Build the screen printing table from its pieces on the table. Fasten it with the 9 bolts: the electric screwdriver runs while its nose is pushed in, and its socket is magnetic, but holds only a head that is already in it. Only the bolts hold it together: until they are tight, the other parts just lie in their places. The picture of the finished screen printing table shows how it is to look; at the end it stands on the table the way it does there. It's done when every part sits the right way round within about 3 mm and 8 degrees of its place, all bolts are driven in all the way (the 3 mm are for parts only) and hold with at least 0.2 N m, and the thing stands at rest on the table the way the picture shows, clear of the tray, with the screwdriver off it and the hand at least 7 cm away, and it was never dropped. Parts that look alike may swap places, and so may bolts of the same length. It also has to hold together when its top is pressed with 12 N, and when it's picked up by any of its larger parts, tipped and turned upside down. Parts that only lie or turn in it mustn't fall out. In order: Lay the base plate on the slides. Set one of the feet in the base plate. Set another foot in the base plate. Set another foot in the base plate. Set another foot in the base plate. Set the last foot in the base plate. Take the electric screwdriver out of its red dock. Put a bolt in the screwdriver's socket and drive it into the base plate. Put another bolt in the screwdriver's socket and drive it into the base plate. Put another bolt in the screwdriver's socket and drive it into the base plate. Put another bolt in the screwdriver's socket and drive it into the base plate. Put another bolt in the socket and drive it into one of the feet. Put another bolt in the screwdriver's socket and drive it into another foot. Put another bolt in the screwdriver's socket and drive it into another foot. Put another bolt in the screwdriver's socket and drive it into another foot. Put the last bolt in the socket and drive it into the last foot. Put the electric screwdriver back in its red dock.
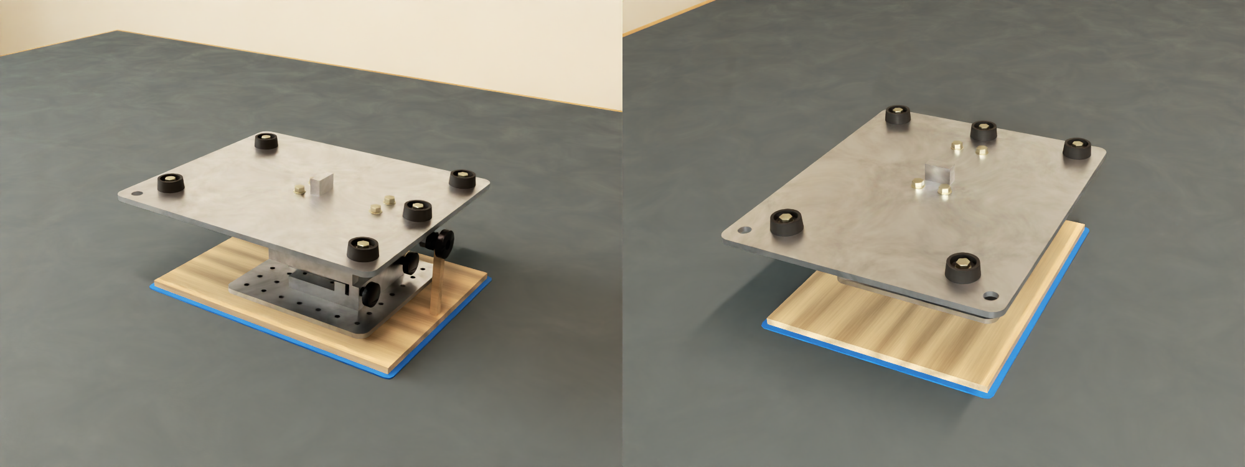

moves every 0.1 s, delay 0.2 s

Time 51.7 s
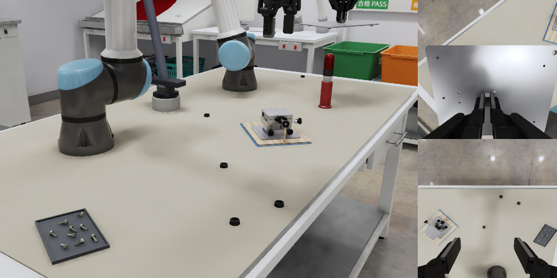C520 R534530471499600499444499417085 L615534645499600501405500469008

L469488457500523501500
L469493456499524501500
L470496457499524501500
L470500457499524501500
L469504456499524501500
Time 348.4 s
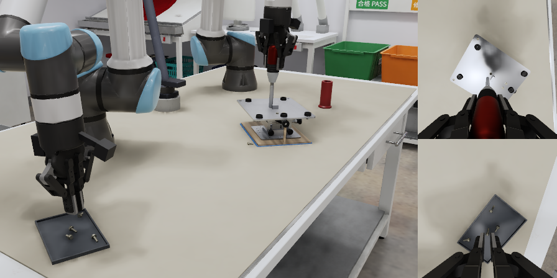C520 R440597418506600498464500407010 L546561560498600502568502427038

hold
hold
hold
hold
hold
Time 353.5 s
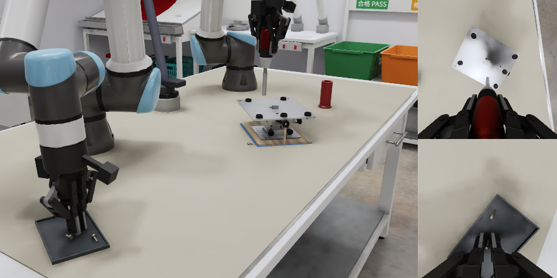C520 R440608418506600498464500407010 L536548545499600501561502421038

L472497456499507501500
R500500500500500500490 L474499457499507500500
L477500463499506500500
L481500471499505501500
L485499479499504501500
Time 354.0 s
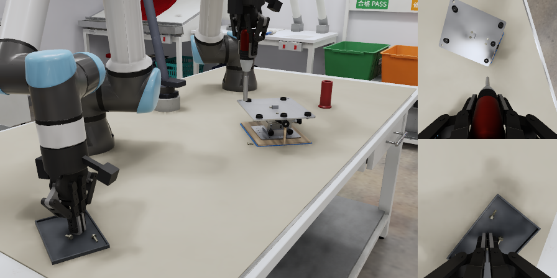C520 R440608418505600498464500407003 L522547523499600502551502414038

L491500487
L496500494500501500500
L499500498
hold
hold
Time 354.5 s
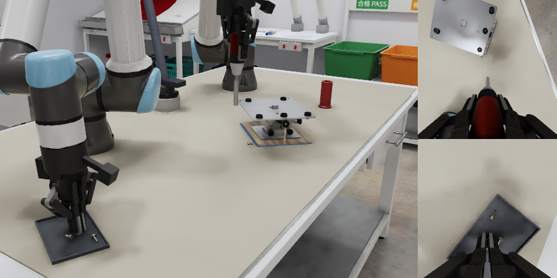C520 R440608418506600498464500407003 L517547516499600501547502412038

hold
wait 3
R500497500 L500501500
R500494500 L500503500
R501489501 L500505500
R503485503502501500500 L500506500
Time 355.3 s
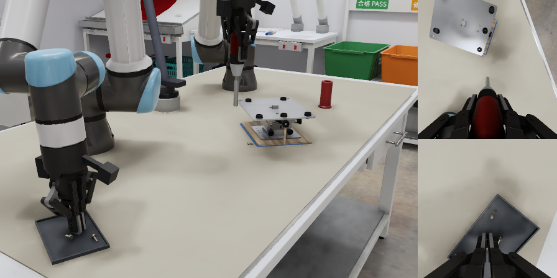C520 R440607418506600498464500407003 L517548516499600502547502412038

R508483510505504500500 L500506500
R514484518508507499500 L500505500
R521487526511511499500
R526491533515514500500
R530493539517515500500 L500499500
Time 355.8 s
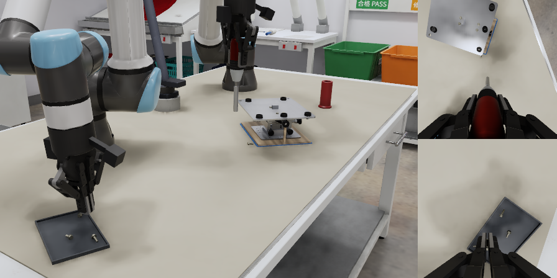C520 R446599425507600507454509412003 L517551516499600502547502412038

R533494543518516501500
R535495544519517502500
R536496544520516503500
R535496544520516503500
R534496544521516504500
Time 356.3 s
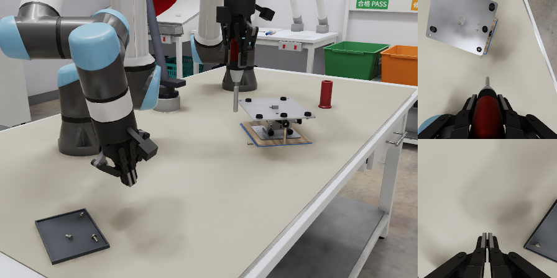C520 R464596448509593535431531435003 L517551516499600502547502412038

R534495543521515506500
R534495543520515507500
R533496543520514508500
R533497543520514508500
R534498543521513509500
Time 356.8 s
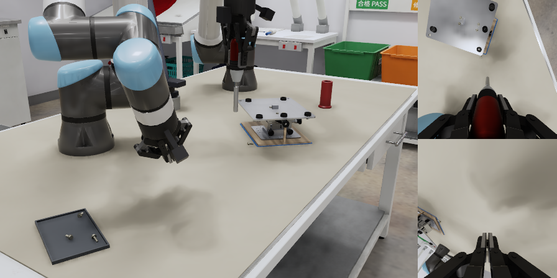C520 R482593471512577562413538470003 L517551516499600501547502412038

R534499543521512510500
R533499543520511511500
R534499543520510512500
R535500543520509512500
R534500541520509512500
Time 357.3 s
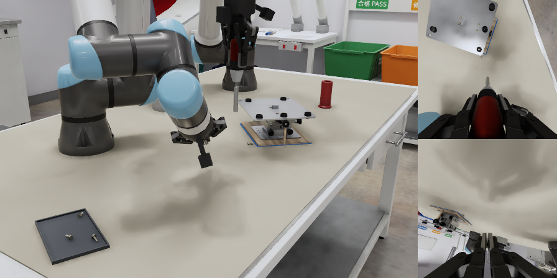C520 R500592494514554583403524500003 L517551516499600501547502412038

R530499536518507511500
R524500529515505510500
R518500522511504507500
R511501513507503504500
R506501506
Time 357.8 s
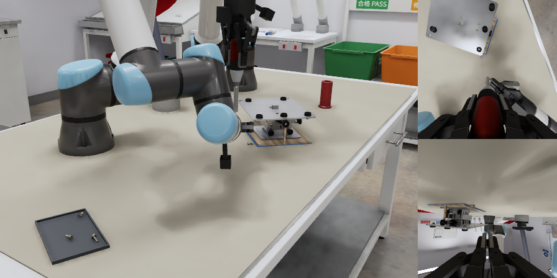C520 R515592512515530594401501515003 L517551516499600501547502412038

R502500502501501501500
hold
hold
hold
hold
hold
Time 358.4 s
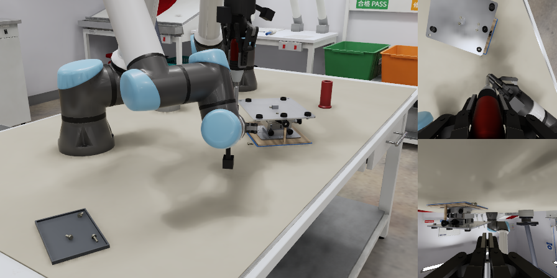C520 R516592513515529595401500516003 L517551516499600501547502412038

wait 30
L500500500
L500501500
L500502499
L500504498
L500506498
L499507499
L499506500
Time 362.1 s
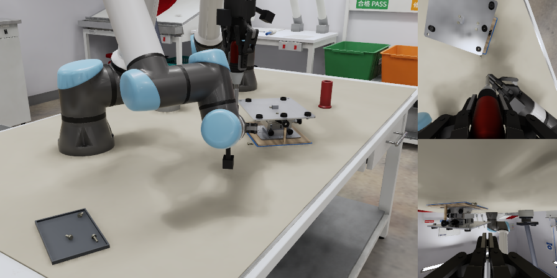C520 R516592513515529595401500516003 L517553515499600502547502412038

L499504500
L500502500
L500501500
hold
hold
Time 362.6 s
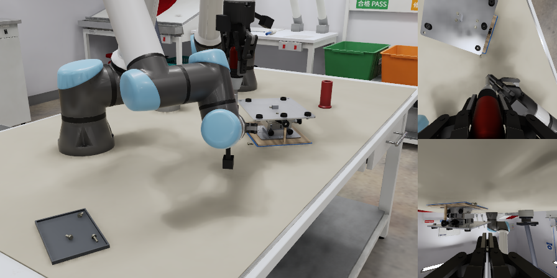C520 R516592513515529595401500516003 L517556515499600502547502412038

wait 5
L500500500500502500500
L500500500500504500500
L500501499500507500500
L500500499499511500500
L500500500499515500500
L500500500499518500500
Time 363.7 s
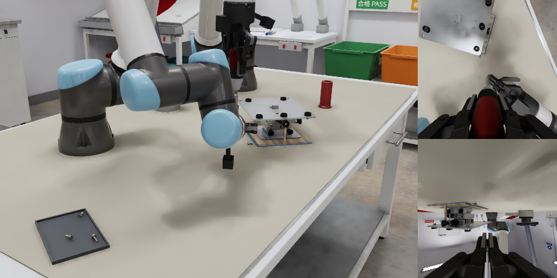C520 R516592513515529594401500516003 L517556515499600502540502408038

L500501499500519500500
L500500499500519500500
L500500499500520500500
L500500499499521500500
L500500499499521501500
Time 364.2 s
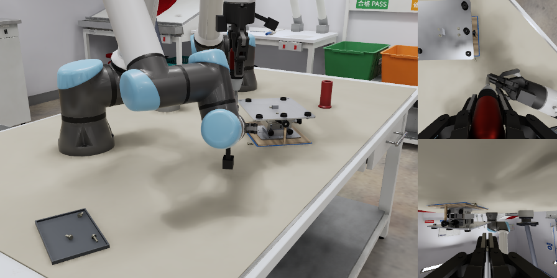C520 R516592513515529594401500516003 L517556515499600502507502400038

L500500500499520501500
L499500499500520500500
L499499499500520500500
L500499499499520500500
L500499500499520501500
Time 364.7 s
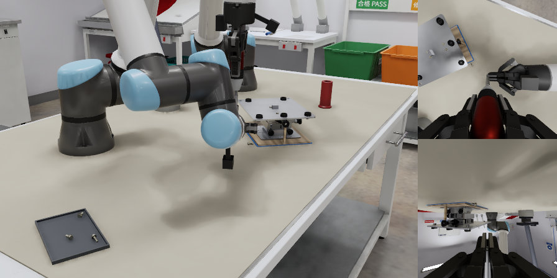C520 R516592513515529595401500516003 L517557515500600503468503405038

L500500500500520501500
L500501500500519500500
L500501500500517500500
L499501500500514500500
L500501499500510501500
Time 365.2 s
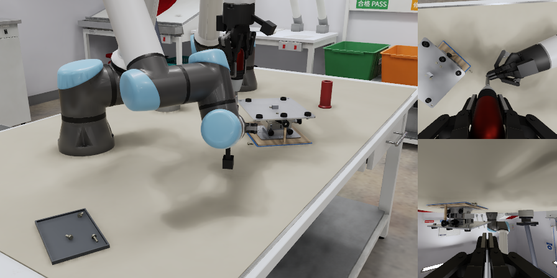C520 R516592513515529594401500516003 L517557515500600502436502423038

L500500500500507500500
L500500500
hold
hold
hold
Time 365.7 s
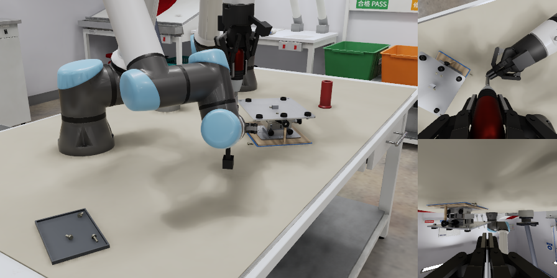C520 R516592513515529594401500516003 L517557515500600503426502433038

hold
hold
hold
hold
hold
R500499500501500500500
hold
hold
L500501500
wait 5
R500500500500500500514
R500500500500500500508
hold
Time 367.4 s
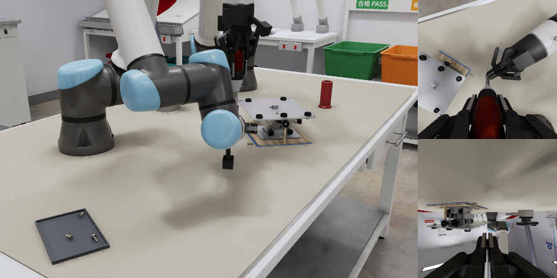C520 R516592513515529595401500516008 L517557515500600503426502433038

hold
R500500499
R500499497 L500496499
R499498493 L500494500
R495497487499501503500 L501490502
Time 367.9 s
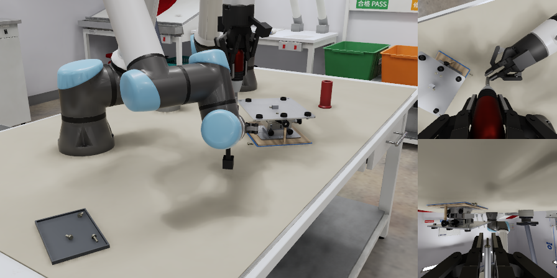C520 R516592512515529595401500516014 L517557515500600503426502433038

R490496481498502507500 L504487504
R484496474495504512500 L511485511
R478496469493506516500 L518487518
R472498464491508521500 L524491525
R469501461490509525500 L527498529500500501500
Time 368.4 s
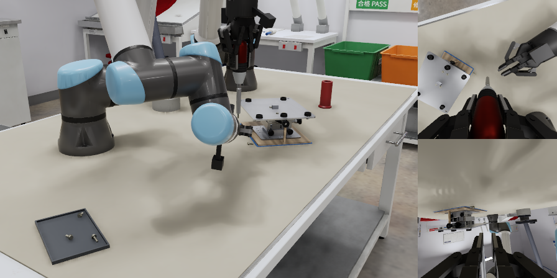C520 R509590501516537591404485523014 L521551519500600502426501433038

R467502459489511527500 L527502529
R466502459488513526503 L523504525
R466502460488514526500 L516504518
R467502461488515525495 L510504511
R468502461487517524500 L504502505
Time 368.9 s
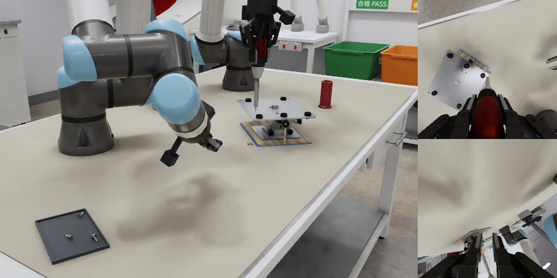C520 R491591479512561579428451549017 L534552533499600502426500433038

R468502460487518523500
R467502460487519522500
R467503460486519521500
R467503461486520519500
R465504459485522518500
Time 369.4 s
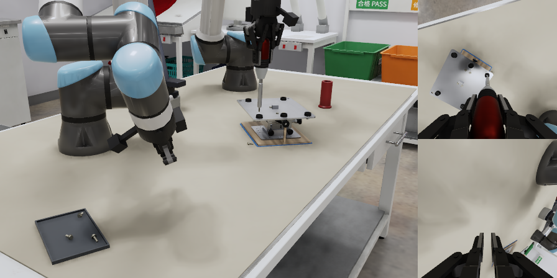C520 R474592458507581559473445579013 L535553534499600502426501433038

R466504459485523517500
R467504459485523516500
R468505461485524514500
R467505462484525513500
R467505461484525511500
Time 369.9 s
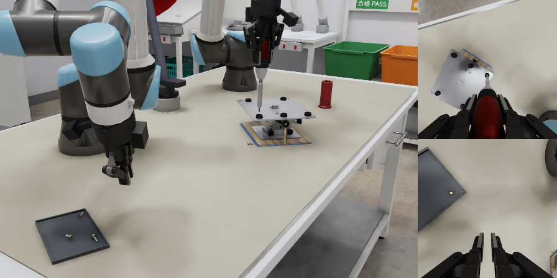C520 R455594436501594534524467591013 L535553534499600502426501433038

R468505461484524509500
R471506466486522508500
R476505472488518506500
R484503480491512504500
R491502487494508502500
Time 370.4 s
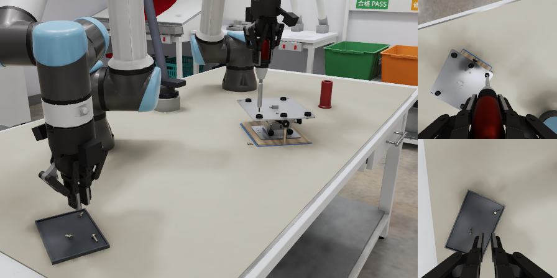C520 R439597418495599510564495577013 L535553534499600502426501433038

R496501494496504501500
hold
R500500500
hold
hold
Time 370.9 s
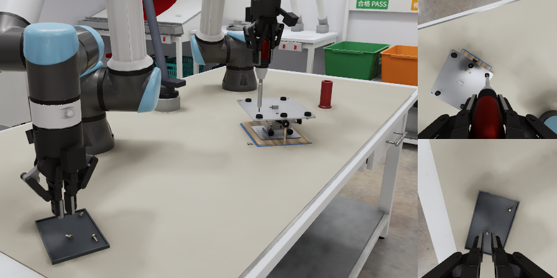C520 R437597415494600505569501572013 L535553534499600502426501433038

hold
hold
hold
hold
hold
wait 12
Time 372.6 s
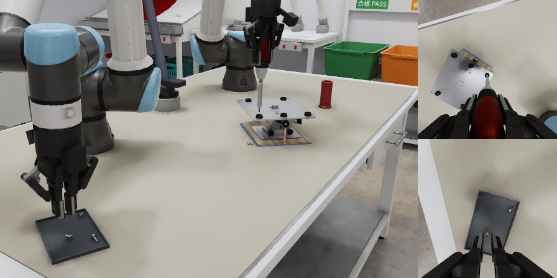C520 R437597415494600505569501572013 L535553534499600502426501433038

hold
hold
hold
hold
hold
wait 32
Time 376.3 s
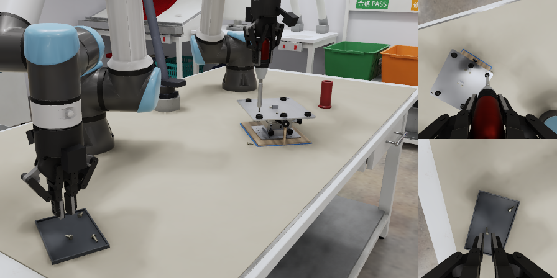C520 R437597415494600505569501572013 L535553534499600502426501433038

hold
hold
hold
hold
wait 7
R500503500
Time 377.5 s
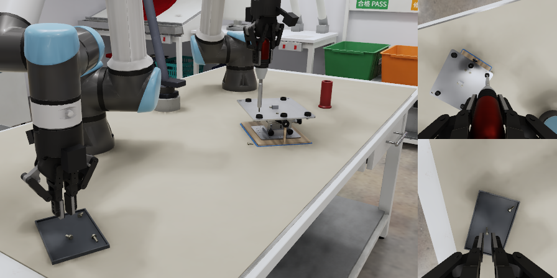C520 R437597415494600505569501572013 L535553534499600502426501433038

R499506500500499500500 L501500500
R498510501500498500500 L501502500
R498513501500497500500 L501504500
R498515501500497500500 L500505500
R498516500500497500500 L500506500
R499514500 L500505500
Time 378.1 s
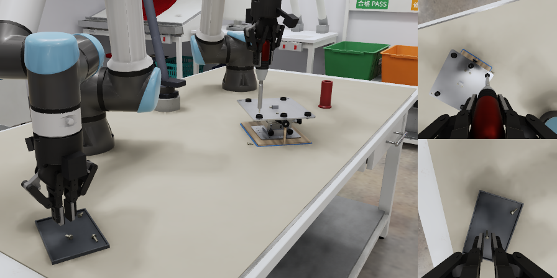C520 R436602415494600505567500575013 L535555534499600502426501433038

R500509500 L501504500
R500505500 L500502501
R500503499
hold
hold
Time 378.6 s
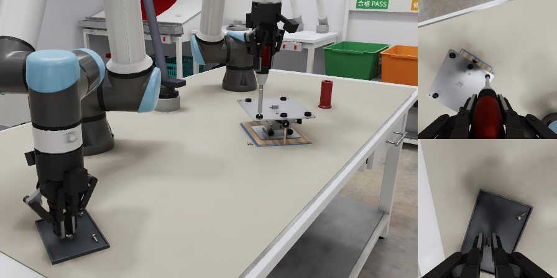C520 R436608415494600505565500576013 L535557534499600502426501433038

R500500500500499500487
hold
hold
hold
hold
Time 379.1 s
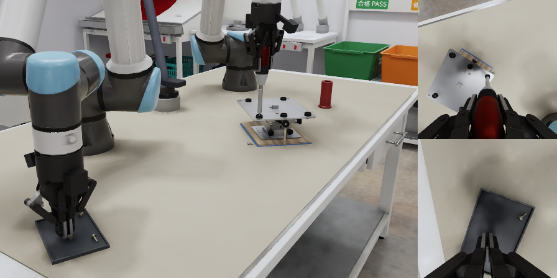C520 R436608415494600505565500576003 L535557534499600502426501433038

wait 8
L500500499
hold
L500500500
L500500500
L500501500
hold
L500500500
